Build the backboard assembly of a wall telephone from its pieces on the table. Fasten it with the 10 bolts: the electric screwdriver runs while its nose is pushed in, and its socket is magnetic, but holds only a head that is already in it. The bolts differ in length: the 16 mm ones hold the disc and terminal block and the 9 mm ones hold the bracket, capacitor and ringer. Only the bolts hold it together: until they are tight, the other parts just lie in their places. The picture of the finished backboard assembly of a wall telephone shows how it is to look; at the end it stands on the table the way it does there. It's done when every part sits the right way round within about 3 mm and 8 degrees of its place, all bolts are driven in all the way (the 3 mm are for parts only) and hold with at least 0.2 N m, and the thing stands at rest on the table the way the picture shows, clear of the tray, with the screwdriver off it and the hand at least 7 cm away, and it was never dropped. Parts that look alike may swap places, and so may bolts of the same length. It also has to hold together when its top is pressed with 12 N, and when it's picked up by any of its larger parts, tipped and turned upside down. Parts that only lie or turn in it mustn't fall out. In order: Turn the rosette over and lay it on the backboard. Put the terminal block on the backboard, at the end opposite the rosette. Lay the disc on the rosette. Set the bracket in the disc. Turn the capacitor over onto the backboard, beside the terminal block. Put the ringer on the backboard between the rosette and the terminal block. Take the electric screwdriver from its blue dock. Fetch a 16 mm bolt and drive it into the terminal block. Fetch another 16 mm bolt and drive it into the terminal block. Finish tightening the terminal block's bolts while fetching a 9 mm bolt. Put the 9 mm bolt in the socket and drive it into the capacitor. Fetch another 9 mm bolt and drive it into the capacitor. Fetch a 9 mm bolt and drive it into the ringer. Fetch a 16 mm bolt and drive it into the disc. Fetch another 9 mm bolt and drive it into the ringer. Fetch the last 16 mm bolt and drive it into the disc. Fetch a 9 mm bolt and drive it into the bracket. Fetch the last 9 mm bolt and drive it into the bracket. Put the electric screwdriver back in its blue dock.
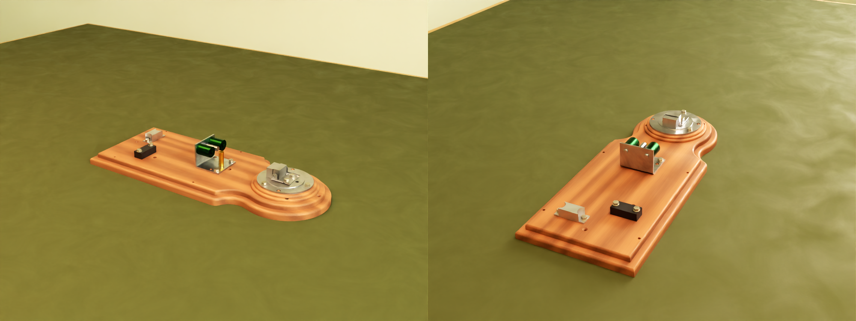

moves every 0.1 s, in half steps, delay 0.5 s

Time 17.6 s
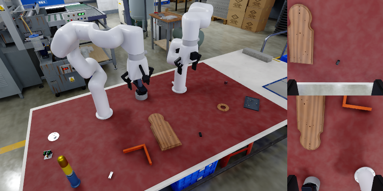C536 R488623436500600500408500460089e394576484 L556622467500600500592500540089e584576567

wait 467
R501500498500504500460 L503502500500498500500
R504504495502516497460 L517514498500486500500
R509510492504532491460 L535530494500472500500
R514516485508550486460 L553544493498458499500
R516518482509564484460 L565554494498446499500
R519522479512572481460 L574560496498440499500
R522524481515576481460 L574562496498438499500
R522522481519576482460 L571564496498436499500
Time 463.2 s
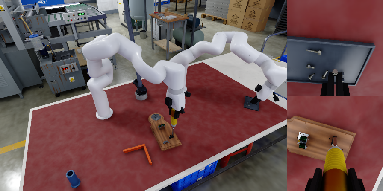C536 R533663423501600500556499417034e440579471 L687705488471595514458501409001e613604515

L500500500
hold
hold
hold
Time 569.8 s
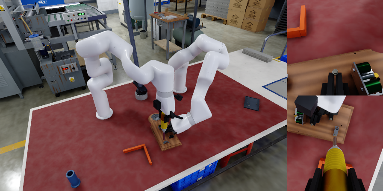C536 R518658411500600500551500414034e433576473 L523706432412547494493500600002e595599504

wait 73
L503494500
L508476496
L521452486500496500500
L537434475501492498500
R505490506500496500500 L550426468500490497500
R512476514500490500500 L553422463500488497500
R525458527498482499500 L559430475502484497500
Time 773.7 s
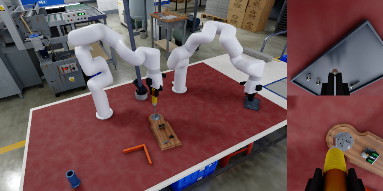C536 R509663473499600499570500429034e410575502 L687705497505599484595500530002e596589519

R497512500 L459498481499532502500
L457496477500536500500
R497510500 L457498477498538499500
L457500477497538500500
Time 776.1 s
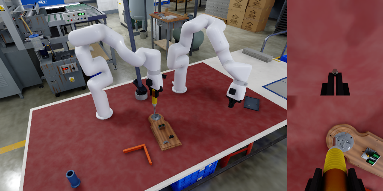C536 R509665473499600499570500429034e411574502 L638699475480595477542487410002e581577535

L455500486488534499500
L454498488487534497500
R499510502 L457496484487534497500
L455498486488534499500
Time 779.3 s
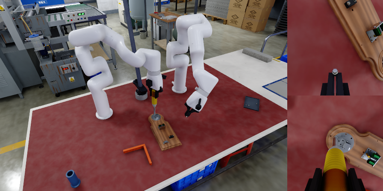C536 R509666473499600499570500429034e411574502 L559695455444577470418454535002e569574541

L451498495475528496500
L452498496475526496500
L451498498475526496500
L452498496475526496500
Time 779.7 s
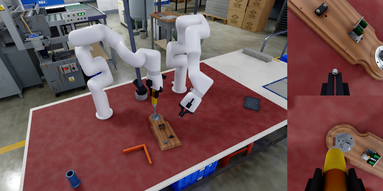C536 R509666473499600499570500429034e411574502 L548695454440574470427465559002e568574540

L455498496475526496500
L454498498476526495500
L461504498481522495500
L476514499487514497500
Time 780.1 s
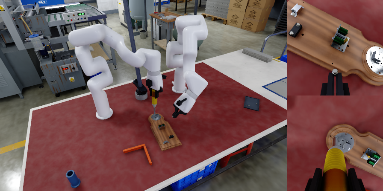C536 R509666473499600499570500429034e411574502 L537695453436571469441481578002e566574539

L487528500493508500500
L493536500
L497540500
L500532500
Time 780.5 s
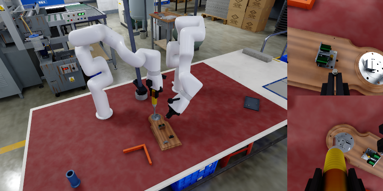C536 R509666473499600499570500429034e411574502 L528695452433568470456497590002e565575537

L503526500
L503516500
L501508498
hold
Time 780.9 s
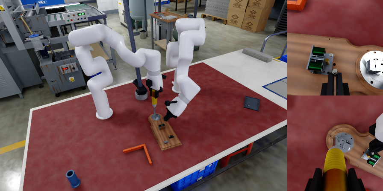C536 R509666473499600499570500429034e411574502 L526702452432567470459500591002e565577529

hold
hold
Re509506532 Le511502496
hold
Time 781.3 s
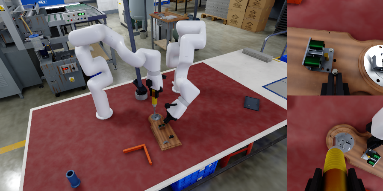C536 R509666473499600499570500429034e411574502 L526705452432567470459500591002e565578526

hold
hold
hold
hold
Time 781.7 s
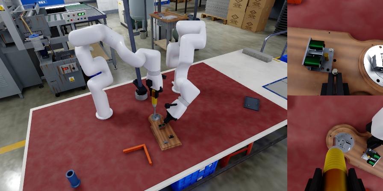C536 R509666473499600499570500429034e411575504 L526705452432567470459500591002e566578526

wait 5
R498502499500498500500
R498496499500494500500
R497492500
R499486502498498499500
R502474501
R501460498
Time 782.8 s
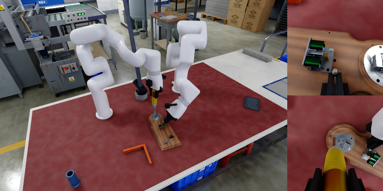C536 R509666473499600499571500429034e412575506 L526705452432567470459500591002e566578525

R500462500
R500468500
R500480500
hold
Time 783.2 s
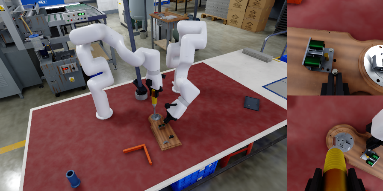C536 R509664473500600499573499431034e410576507 L526705452432567470459500591002e566578525

hold
hold
hold
hold
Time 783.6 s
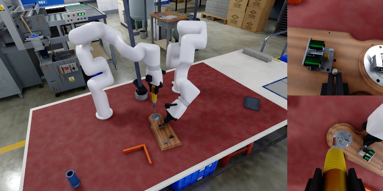C536 R509657473500600499572499431034e409576508 L526705452432567470459500591002e566578525

hold
hold
hold
hold
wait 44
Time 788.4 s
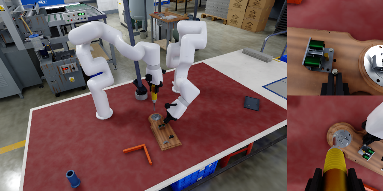C536 R509656473500600499572499431034e409576508 L526705452432567470459500591002e566578525

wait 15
L500500500
L500486503500500500500
R503494500 L502468507499500502500
R514480495 L507450520495500506500
R527464488500498500500 L518444536495500514500
R543446477 L532442540490500523500
R555436467 L543450536488502529500
R569432459 L552478517488502529500
R573442457 L552504497489502524500
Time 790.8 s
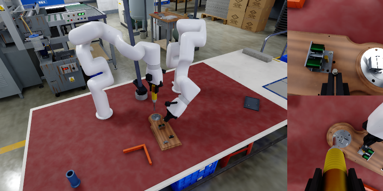C536 R510655473500600499573499431034e410576507 L527699454431565469459501591002e566576533

R573458457501498498500 L540512490494502518500
R569472462 L524510491497500510500
R555486471501500498500 L512506494496500505500
R539494482 L504504498499500502500
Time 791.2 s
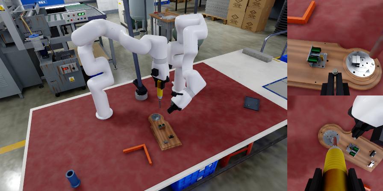C536 R522642466499600499573500432034e419573497 L535690461421550464459501591002e568574542

R519498492
hold
hold
hold
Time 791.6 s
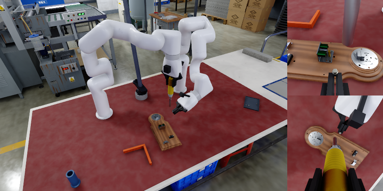C536 R536636458499600500573500432034e432575480 L542692459417541462459501591002e573576533

R500498500
hold
hold
L501500498
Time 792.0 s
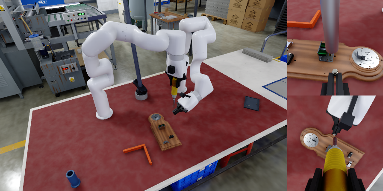C536 R538636457500600500574500432034e434576478 L542692459417541463459501591002e573576533

hold
hold
hold
hold
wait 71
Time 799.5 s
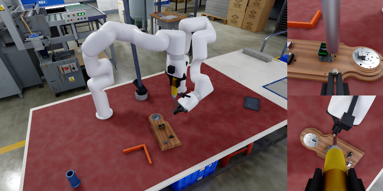C536 R538636457500600500574500432034e434576478 L542692459417541463459501591002e573576533

hold
R500500500
R499512502
R500526503
R500530503
R499524502
R499518502
R500512500
R500506500 L500498500
R500502500
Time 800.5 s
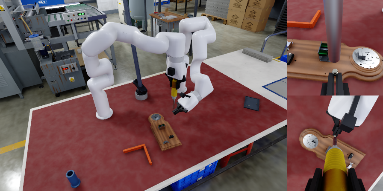C536 R538641457500600500574500432034e433576478 L542692459417541463459501591002e573576533

hold
hold
hold
hold
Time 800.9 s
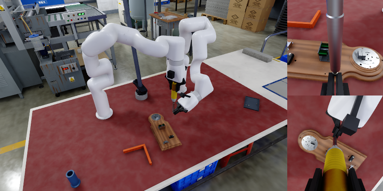C536 R538644457500600500574500432034e433575478 L542692459417541463459501591002e573576533

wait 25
R503498500500500503500
R504498498
hold
R500500500
R500504500
R500506500
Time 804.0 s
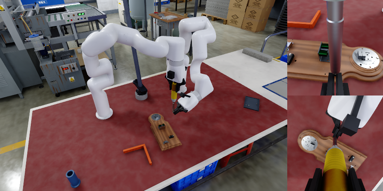C536 R538644457499600500574500432034e434576478 L542692459417541463459501591002e573576533

hold
R500500500500504500500
R500500500500512500500
R500500500500516500500
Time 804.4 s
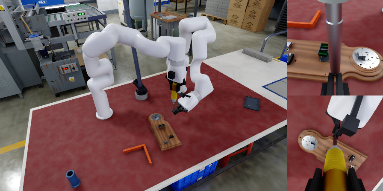C536 R539645457499600500574501432034e434576477 L542692459417541463459501591002e573576533

R500500500500518500500
R500498500500518500500 L502500501
R500498500500516500500
R500498500500510500500
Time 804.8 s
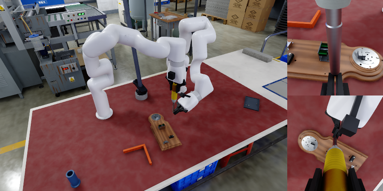C536 R539645457499600500571501429034e435576477 L542692459417541463459501591002e573576533

R500498500500504500500
hold
hold
hold
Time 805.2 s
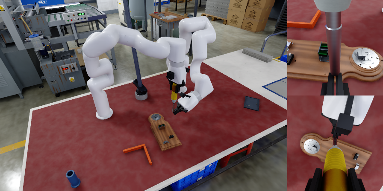C536 R539645457499600500561501421034e435576477 L542692459417541463459501591002e573576533

Re502498511
hold
hold
hold
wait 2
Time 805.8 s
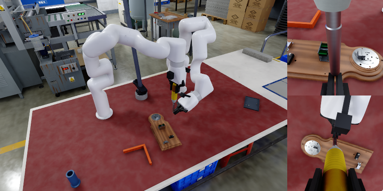C536 R539645457499600500559501420034e435576478 L542692459417541463459501591002e573576533

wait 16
L500502500500500500514
L500502500500500500504
hold
L514498505
L532498514
L550500520
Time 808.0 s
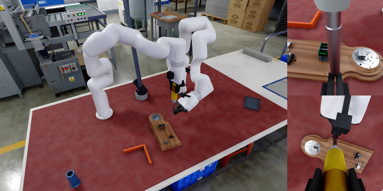C536 R539645457499600500559501420034e435576478 L542692459417541463459501591002e573576533

L556502525
L552500524
L538500519
L520500510
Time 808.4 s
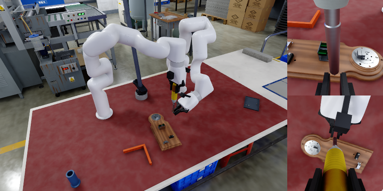C536 R539645457499600500559501420034e435576478 L544692460417541463459501591010e574576534

hold
hold
L501500498
hold
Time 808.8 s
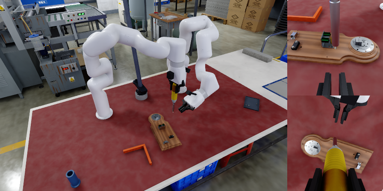C536 R539645457499600500559501420034e435576478 L555692465417541462459501591010e576576535

hold
hold
hold
hold
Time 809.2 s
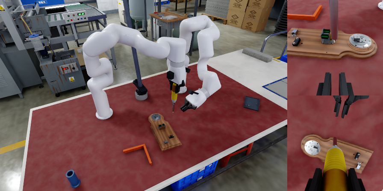C536 R539645457499600500560501420034e435576478 L556692466417541463459501591010e577576535

hold
hold
hold
hold
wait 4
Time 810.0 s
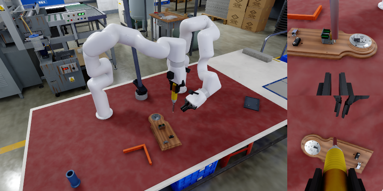C536 R539645457499600500559501420034e435576478 L557692466417541463459501591010e577576534

hold
hold
hold
hold
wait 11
